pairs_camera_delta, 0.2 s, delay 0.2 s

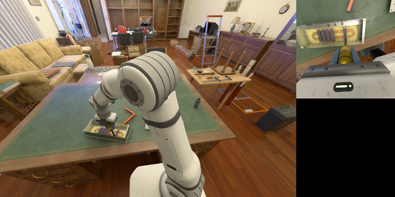R -240 181 626, -1 76 65, 99 11 -12, 33. Base. Camera 709, 0 -75 -66

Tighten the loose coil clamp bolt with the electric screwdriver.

position x=+4 y=-27 z=+14 rotation rx=+0.0 ry=-0.1 rz=+0.0 grip=-33 | base forward=+0 left=+0 turn_left=+0.0
